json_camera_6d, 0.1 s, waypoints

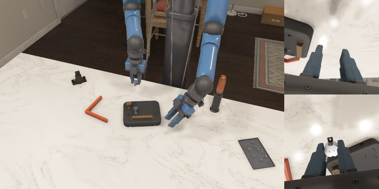R -31 -71 1276, -1 73 68, 97 17 -18, 25. L 125 118 1104, -56 70 44, 26 65 -71, 36. Base. Camera 1674, 0 -74 -68
{"right": {"position": [-0.031, -0.071, 1.276], "rotation": [0.249, -0.657, 0.712, 0.968, 0.173, -0.179], "gripper": 0.025}, "left": {"position": [0.125, 0.118, 1.104], "rotation": [0.784, 0.290, 0.549, 0.258, 0.652, -0.713], "gripper": 0.036}, "base": [0.000, 0.000, 0.000]}

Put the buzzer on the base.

{"right": {"position": [0.029, -0.009, 1.238], "rotation": [0.037, -0.676, 0.736, 0.999, 0.027, -0.025], "gripper": 0.000}, "left": {"position": [0.125, 0.118, 1.104], "rotation": [0.785, 0.287, 0.549, 0.258, 0.655, -0.710], "gripper": 0.035}, "base": [0.000, 0.001, -0.001]}
